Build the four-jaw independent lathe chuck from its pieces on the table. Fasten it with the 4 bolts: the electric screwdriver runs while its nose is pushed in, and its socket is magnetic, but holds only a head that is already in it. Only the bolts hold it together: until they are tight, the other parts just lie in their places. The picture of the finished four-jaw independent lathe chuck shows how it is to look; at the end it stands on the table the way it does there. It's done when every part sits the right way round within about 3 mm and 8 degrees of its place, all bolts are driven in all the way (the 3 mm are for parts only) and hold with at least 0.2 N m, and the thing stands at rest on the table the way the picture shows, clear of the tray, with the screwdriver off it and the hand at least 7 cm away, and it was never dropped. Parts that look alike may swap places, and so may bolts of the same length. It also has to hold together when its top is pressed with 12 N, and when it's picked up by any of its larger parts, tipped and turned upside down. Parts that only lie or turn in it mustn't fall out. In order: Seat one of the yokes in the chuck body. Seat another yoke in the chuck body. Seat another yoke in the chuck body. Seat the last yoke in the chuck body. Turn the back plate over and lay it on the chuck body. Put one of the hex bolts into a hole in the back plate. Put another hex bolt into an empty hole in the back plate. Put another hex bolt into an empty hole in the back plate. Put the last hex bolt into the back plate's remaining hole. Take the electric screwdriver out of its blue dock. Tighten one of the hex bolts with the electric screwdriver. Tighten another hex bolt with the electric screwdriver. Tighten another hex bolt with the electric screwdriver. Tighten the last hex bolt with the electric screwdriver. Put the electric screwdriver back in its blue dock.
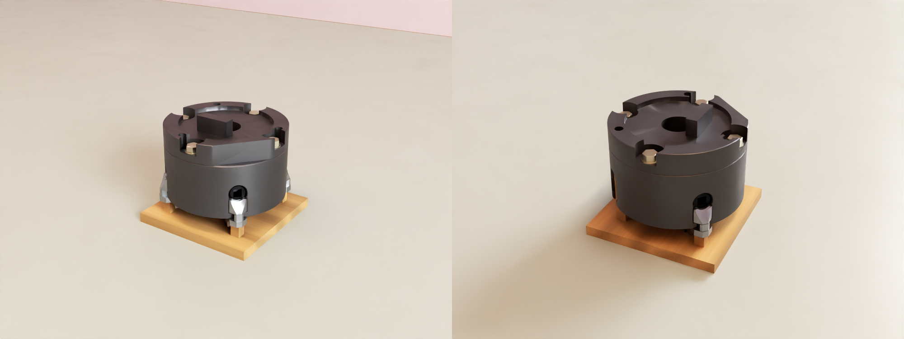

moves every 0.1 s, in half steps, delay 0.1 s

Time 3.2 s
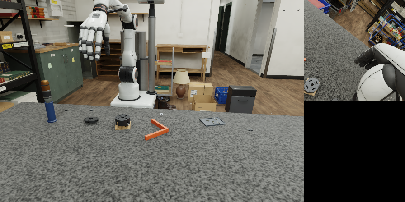C521 R442535486501600500488500401136t521485675i530648677m506649678r482650673l460647646e462498617

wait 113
Rm500499500
Ri498500500m500483501r500491501l500499501
Ri495500500m501438481r500454496l502475509
Ri493500499m502419447r502414462l507431500
Ri494500499m503438436r503423433l510412463
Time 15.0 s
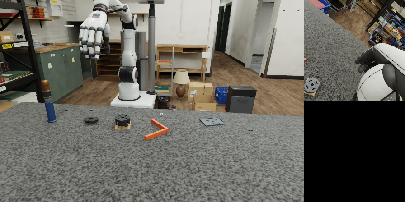C521 R442535486501600500488500401112t521485675i525648677m507587658r483598666l463616655e462498617

Rm502475453r503459430l507440435
Rl502479442
R500500500m500498491l500500472
Rm500500494r500500497l501500496
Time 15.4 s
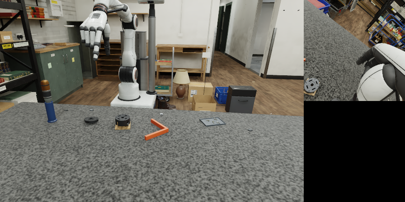C521 R442535486500600500488500401100t521484675i522648676m509562611r486557597l469555590e462498617

Rr500500498l501500497
Rr500500498
hold
hold
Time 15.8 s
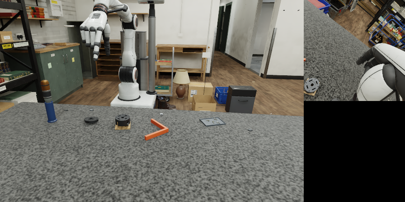C521 R442535485500600500488500401100t521484675i522648676m509562606r486557594l470555585e462498617

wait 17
B494506500
B484516500
B473526500
B465534500
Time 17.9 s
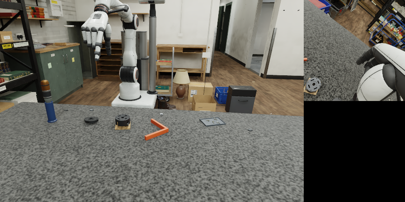C521 R446535489501600501488501401100t521484675i522648676m509562606r486557594l470555585e469498622

B460539499
B460539499
B462537500
B469531500
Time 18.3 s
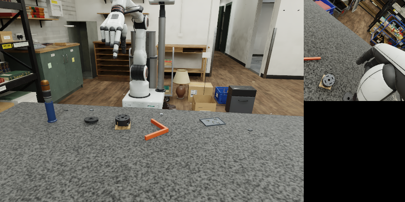C521 R465535504501600500488500401100t521484675i522648676m509562606r486557594l470555585e488498637

B477523500
B488512500
hold
hold
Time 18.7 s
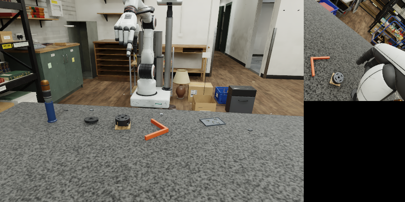C521 R474534512500600500488500401100t521484675i522648676m509562606r486557594l470555585e495498643

hold
hold
hold
hold
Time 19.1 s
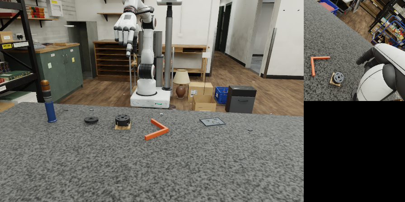C521 R474535511500600500488500401100t521484675i522648676m509562606r486557594l470555585e495498643

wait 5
R498500501t500502501i500491502
R493506504t500507501i500485502
R483514507502500499500t500512501i500482501
R468528512503500496500t500514501i500486500
R452542516503500494500i500488500
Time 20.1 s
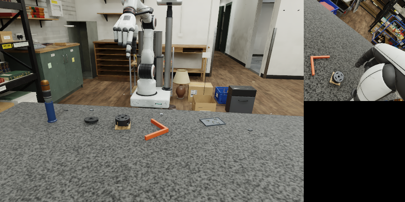C521 R471537512501600501488501401083t521492676i522630678m509562606r486557594l470555585e496498643

R442552519503502494500i500487501
R434560521505502493500t499502498i499486498
R430562521503500494500t500508499i500488493
R429560524503502494500t500511500i500489485
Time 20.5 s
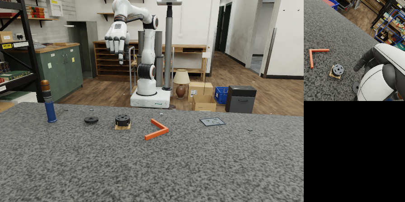C521 R459549516507600504488505401065t521502677i521613677m509562606r486557594l470555585e499498640

R429562529503502494500t500512500i500495491
R434562529502502495500t500512500i500496491
R433564527502502495500t500511496i501498494
R433560527500502496500t500510491i501498495
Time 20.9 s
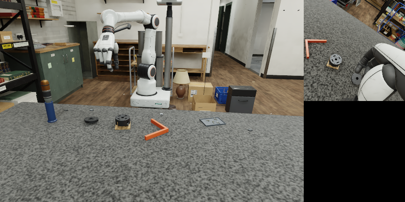C521 R446561521512599505487507401048t521515677i522605665m509562606r486557594l470555585e499497636

R433562527500504496500t500508489
R434564529499504494500t500505490i501498496
R433564531499504494500t502508486i501495497
R434562533498504496500t502506489
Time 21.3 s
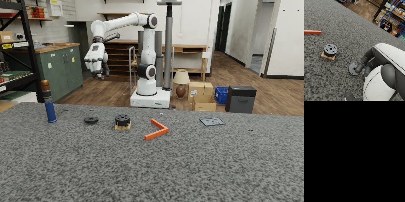C521 R429576528518598504486507401033t522528664i523602658m509562606r486557594l470555585e493496626

R439560530498504496500t502509493i501496500
R439562530498504496500t501509498i501495500
R440566532495504496500i501495500
R441568534495504496500t500505500i500495500
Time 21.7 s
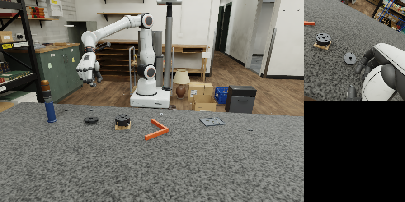C521 R417588533522598502483506402021t524537655i524597657m509562606r486557594l470555585e487496622

R440568536496504497500t500498499i500499499
R439568539495506498500t500503498i500495497m500500497r500500497l500501498
R445560536495506498500t501509496i502490495m500499495r500500496l501500496
R456550528497504499500t501512496i502487495r500500496l501501496
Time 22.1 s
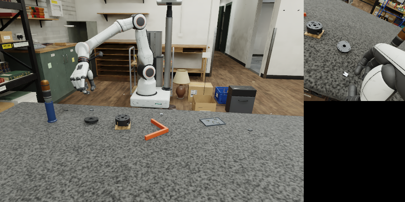C521 R402605542526597497480502402014t524542653i525591655m509562604r486557592l470556584e471499616

R469534519498504501500i501491497m500500495r500500496l501501496
R482522512t500494503i499506504m500500503r500500503l500500503
R494510506i498509505m500502505r500500503l500499504
R498504501m500501506
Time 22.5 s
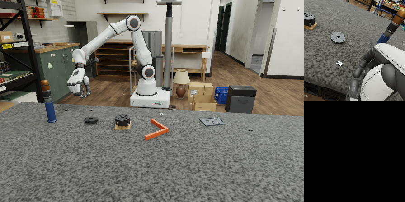C521 R396612545526596495478501402004t525548652i526586654m509561601r486557591l470556582e466500615

Rr500500502
hold
hold
hold
hold
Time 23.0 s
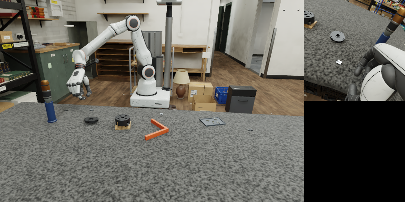C521 R396612545526597495478501402013t525542654i525591657m509562605r486557594l470555584e466500615

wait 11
R502498499
R503500494498500496500
R506504486496502493500
R509510475494504489500
R512516462492506486500
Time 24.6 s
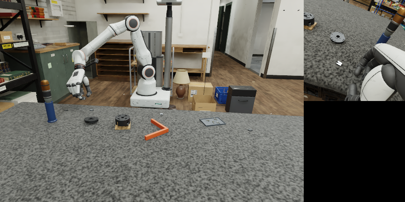C521 R397613543529595493477500403013t525542654i525591657m509562605r486557594l470555584e464501613

R514520454490506481500
R517520450489508479500
R514518454490508481500
R514518458492506484500
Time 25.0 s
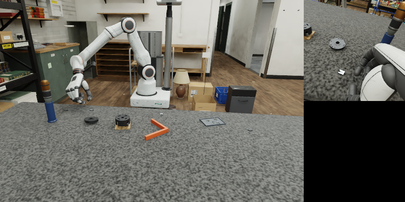C521 R400617532542590486472498404013t525542654i525591657m509562605r486557594l470555584e456504609

R510514472493504490500
R505510484494504494500
R502504492
hold
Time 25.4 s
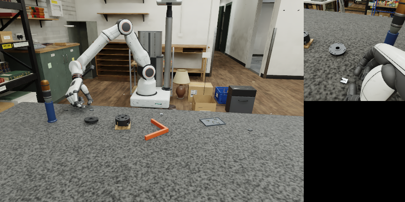C521 R402620526548585481469496405013t525542654i525591657m509562605r486557594l470555584e453506607

hold
hold
R501498502
hold
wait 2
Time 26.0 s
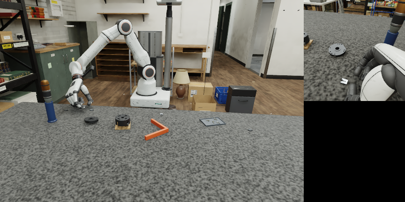C521 R402620526548586481469496405013t525542654i525591657m509562605r486557594l470555584e453506607

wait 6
R503500501
R506500499
R508500498
R510500497
R513502495
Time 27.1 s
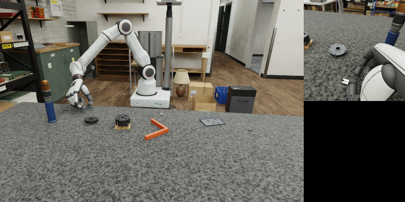C521 R404620526548586481469496405013t525542654i525591657m509562605r486557594l470555584e453506607

R513502495
R513500495
R512500498
R511502499
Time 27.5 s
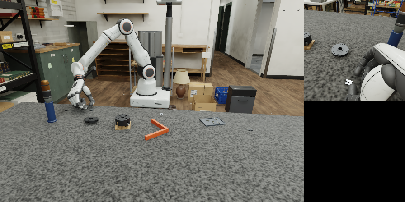C521 R406621525548586481469496405013t525542654i525591657m509562605r486557594l470555584e454506606

R509504500
R508504498
R508504498
R508506498
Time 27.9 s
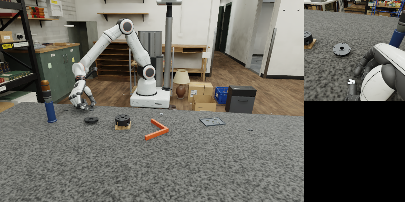C521 R408622525548586481469496405013t525542654i525591657m509562605r486557594l470555584e455505606

R506506499
R504504498
R502504499
R500506500
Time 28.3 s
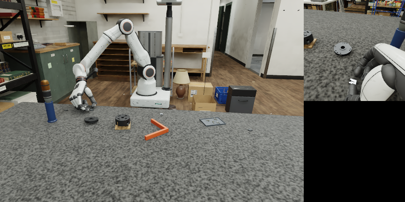C521 R409623524548586481469496405013t525542654i525591657m509562605r486557594l470555584e455506606

R501506502
R501504502
R501504502
R500504500
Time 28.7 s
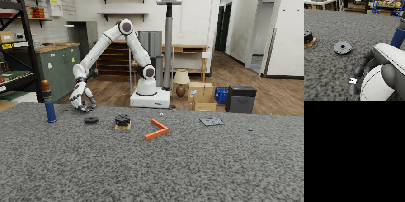C521 R408624524548585481469496405012t525543654i525591657m509562605r486557594l470555584e454506606

R502498499t499500501
hold
hold
R501500502t499501501
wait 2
Rt498500500
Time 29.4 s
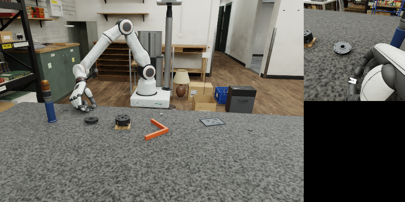C521 R409624524548586481469496405012t525543655i525591657m509562605r486557594l470555584e454506606

hold
Rt499503500i500497500
R498500501t500505500i501495500
R498500501500498500500
Ri501495500
Rt499502500i500495500
Rt499502500i500495500
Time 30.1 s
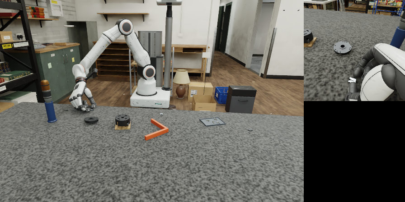C521 R408624524548586481470496405005t525548655i526585657m509562605r486557594l470555584e454506605

Rt499503500i500495500
Rt500503500i501495500
Rt500504500i501495500
Rt500504500i501494500
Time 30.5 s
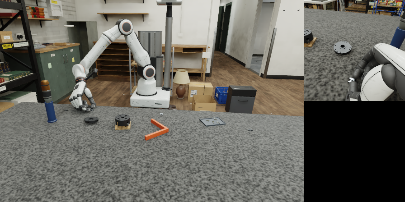C521 R408624524548586481470496405000t525550655i526580657m509562605r486557594l470555584e454506605

Rt500501499i500498498
Rt500504497i500496496m500500497r500501497l500501497
R503498501t500506496i501494495m500500495r500500496l501500496
R503494501r500500496l501501496
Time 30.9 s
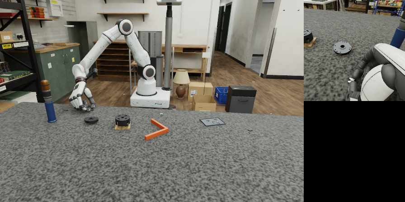C521 R408624524548586481470496405000t525550655i526580657m509562603r486557592l470556583e454506606

R500488500m500500495r500500496l501501496
R500480500m500500496r500500496
R501476502m500500496r499500496l500501497
R502474504m500500496r499501496l500501497
